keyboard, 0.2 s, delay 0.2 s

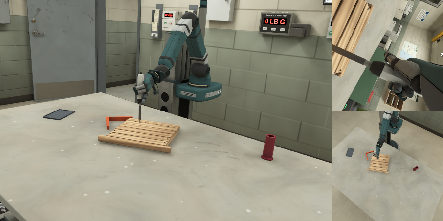R -147 311 1245, -88 34 -34, 32 -11 -94, 0, tips 65 96 79, 21 32 68, 4 33 60. Base. Camera 501, 2 29 96, 100 -6 0

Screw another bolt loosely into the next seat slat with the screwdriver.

> a34 s5 e2
